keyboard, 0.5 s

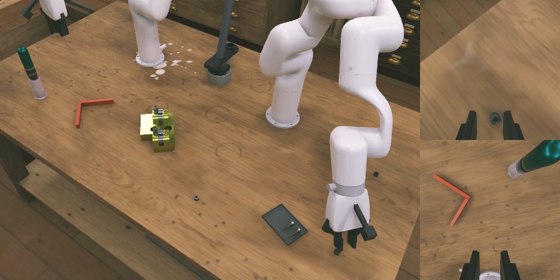R -514 657 1171, 0 100 0, -68 0 74, 23. L 360 878 485, 10 91 -41, -97 0 -23, 30. Camera 947, 0 72 69, 100 -1 0

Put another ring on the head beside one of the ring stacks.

L> a2 f7 s1
